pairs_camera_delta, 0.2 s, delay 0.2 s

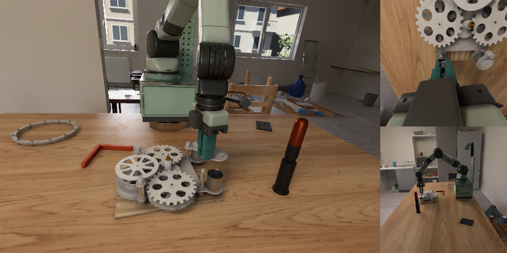R 39 67 497, -6 91 40, -42 -39 82, 13. Camera 1158, 6 -92 -40

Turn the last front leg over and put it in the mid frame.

position x=-7 y=+26 z=+0 rotation rx=-0.4 ry=+7.4 rz=+3.2 grip=-13
